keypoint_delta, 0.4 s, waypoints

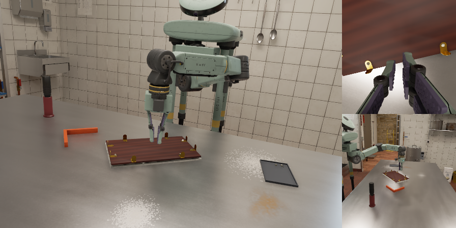R -26 313 773, -1 100 1, 100 1 7, 11. Base. Camera 403, 2 29 96, 100 -8 0

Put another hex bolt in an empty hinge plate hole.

R575501503505500487497499513 B500500500
